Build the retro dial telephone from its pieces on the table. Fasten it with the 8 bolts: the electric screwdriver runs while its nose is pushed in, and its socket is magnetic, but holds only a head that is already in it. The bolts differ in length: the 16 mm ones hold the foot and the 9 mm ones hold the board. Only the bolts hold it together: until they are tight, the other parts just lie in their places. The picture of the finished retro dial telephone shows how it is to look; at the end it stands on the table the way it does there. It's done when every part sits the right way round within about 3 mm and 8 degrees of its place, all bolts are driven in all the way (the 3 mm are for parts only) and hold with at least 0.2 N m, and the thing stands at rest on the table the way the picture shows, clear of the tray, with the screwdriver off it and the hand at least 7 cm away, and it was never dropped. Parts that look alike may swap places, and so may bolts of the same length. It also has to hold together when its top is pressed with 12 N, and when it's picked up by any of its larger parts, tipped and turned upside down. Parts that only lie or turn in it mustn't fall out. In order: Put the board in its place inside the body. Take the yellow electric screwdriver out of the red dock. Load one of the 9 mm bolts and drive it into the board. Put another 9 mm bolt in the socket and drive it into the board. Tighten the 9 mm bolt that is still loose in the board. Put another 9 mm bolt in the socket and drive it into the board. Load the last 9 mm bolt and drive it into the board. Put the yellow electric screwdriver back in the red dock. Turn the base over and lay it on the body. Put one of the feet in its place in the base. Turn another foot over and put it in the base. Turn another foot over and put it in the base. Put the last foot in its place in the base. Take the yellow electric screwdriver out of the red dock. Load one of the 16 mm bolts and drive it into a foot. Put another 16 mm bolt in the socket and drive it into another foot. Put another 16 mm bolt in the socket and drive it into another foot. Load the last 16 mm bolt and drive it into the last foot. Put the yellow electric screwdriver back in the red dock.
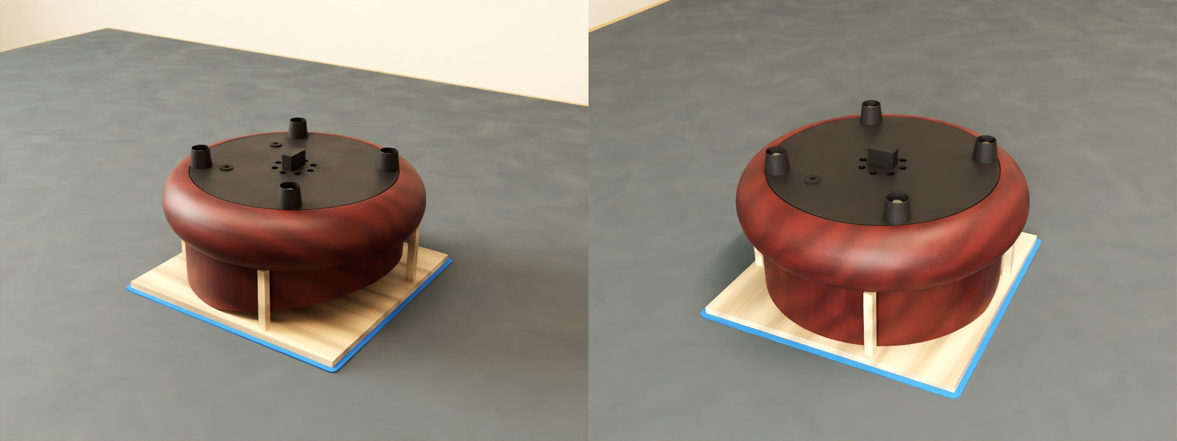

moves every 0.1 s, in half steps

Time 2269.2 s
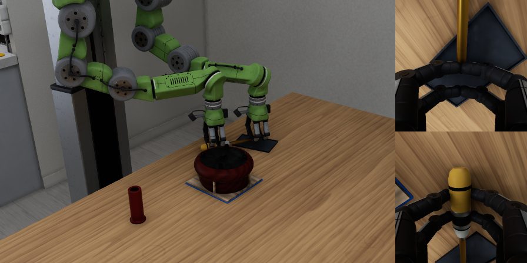C525 R509705666500600499473501596022t518480645i518519645m482519645r482481645e433638654 L549708678500600500473500596000t518506630i518494630m482494630r482506630e482639717

Ri501462478m501464481r501539476 L498500499m500499500r500501500
R499494502i501462478m501464481r501539476 Lt500502500i500498500m500498500r500502500
R496494500i501462478m501464481r501540476 Lt500502500i500497500m500498499r500502499
R492494499i501462478m501464481r501540476 Lt500502500
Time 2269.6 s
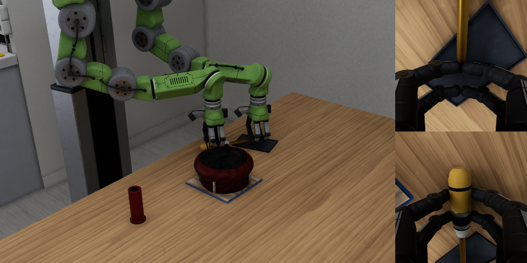C525 R508705666500600499473501596022t518480645i518519644m482519645r482481645e432638654 L549708678500600500473500596000t518508630i518492630m482492630r482508630e483639717

R486494498i501462478m501464481r501539476 Lt500502500
R482496496i501462479m501463481r501539476
R480500496i501462478m501463481r501539476
R484498497i501462478m501463481r501539476
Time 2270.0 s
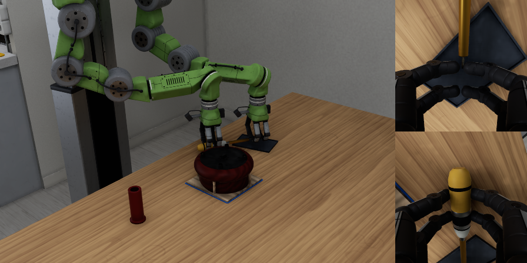C525 R505705666501600499473501596022t518480645i518519645m482519645r482481645e429638653 L549708678500600500473500596004t518510630i518490630m482491630r482509630e483639717

R487498499i501462478m501463480r501539476 Lt500499500
R490498498i501462478m501463480r501539476 Lm500499500r500501500
Ri501462478m501463480r501539476
Ri501462478m501463480r501539476 Lt500500501
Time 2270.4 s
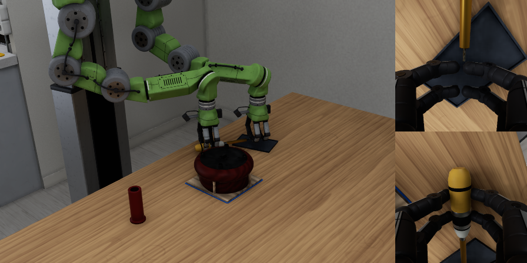C525 R504705665500600499473501596022t518480645i518519644m482519645r482481645e427639653 L549708678500600500473500596004t518509630i518490630m482490630r482510630e483639717

R497498501i501462478m501463480r501539476 Lt500501501m500499501r500501501
Ri501462478m501463480r501539476
Ri501462478m501463480r501539476
Ri501462478m501463480r501539476
Ri501462478m501463480r501539476
Ri501462478m501463480r501539476
Ri501462478m501463480r501539476
Ri501462478m501463480r501539476
Ri501462478m501463480r501539476
Ri501462478m501463480r501539476
Ri501462478m501463480r501539476
Rm501463480
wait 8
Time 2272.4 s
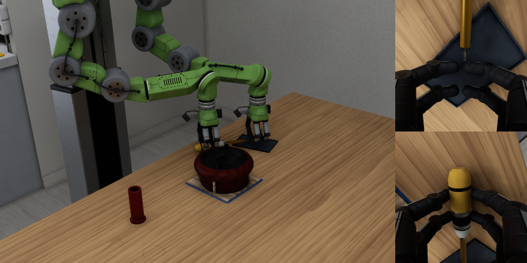C525 R503705666500600499473501596022t518480645i518519644m482519645r482481645e427639653 L549708678500600500473500596004t518510631i518490630m482490631r482510631e483639717

hold
hold
Rt501526487
hold
hold
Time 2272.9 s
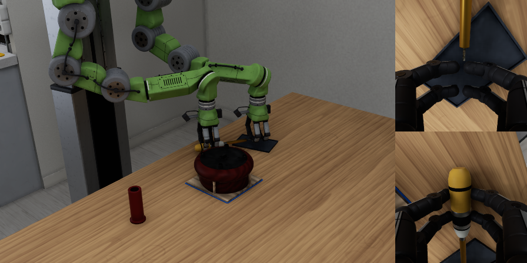C525 R503705666500600499473501596022t519480645i518519644m482519645r482481645e427639653 L549708678500600500473500596004t518510631i518490630m482490631r482510631e483639717

Rt500526487
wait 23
Rm500463479
hold
hold
hold
hold
hold
hold
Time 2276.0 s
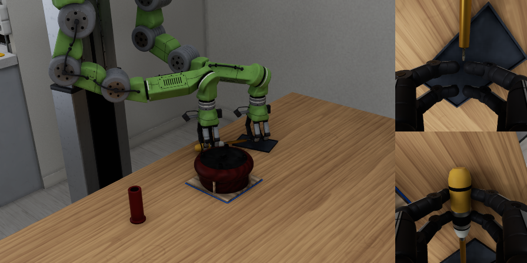C525 R503705666500600499473501596022t519480645i518519644m482519645r482481645e427639653 L549708678500600500473500596004t518510631i518490630m482490631r482510631e483639717

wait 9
Rr500539477
hold
hold
hold
hold
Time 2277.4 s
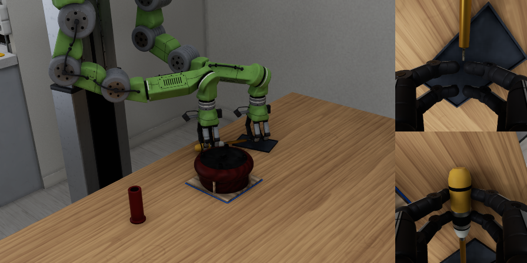C525 R503705666500600499473501596022t519480645i518519644m482519645r482481645e427639653 L549708678500600500473500596004t518510631i518490630m482490631r482510631e483639717

hold
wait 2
R496496498
R491492496
R485484493499498497500 Lt500502500i500498500m500498500r500502500
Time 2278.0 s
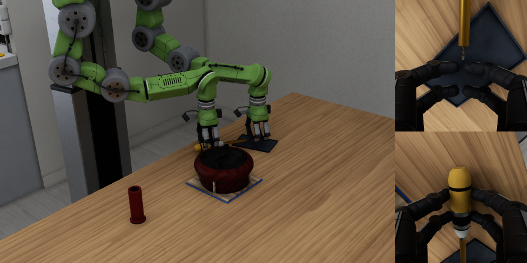C525 R503704665500600499473501596022t519480645i518519644m482519645r482481645e426638653 L549708678500600500473500596004t518510631i518490630m482490631r482510631e483639717

R481468483495496498500 L497496501t500503500i500496500m500497500r500503500
R481454474491492496500 L497492501t500503500m500497500r500503500
R490442463485486495500 L497486501
R501438454478482495500 L498482499
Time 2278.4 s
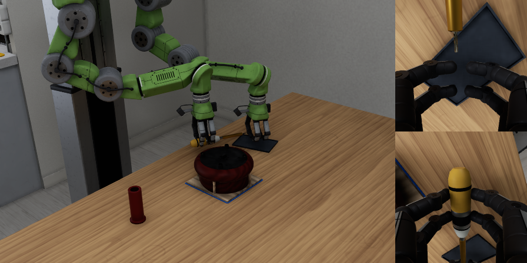C525 R500695659504600492467509594022t519480645i518519644m482519645r482481645e421637652 L549706678500600500473500596011t518513631i518487630m482487631r482513631e482638717

R507442450476478494500 L500486500
R512450448475476493500
R512456448474476495500
R511458450473478497500
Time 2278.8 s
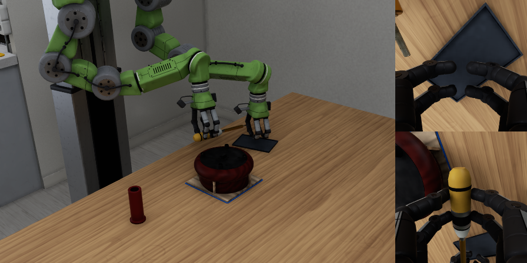C525 R502684648511596475452527584022t519480645i518519644m482519645r482481645e420636651 L549705678500600500473500596011t518513631i518486630m482487631r482513631e483638717

R511460450470478498500
R511462450470476498500
R509464451472476499500
R508466453471478500500
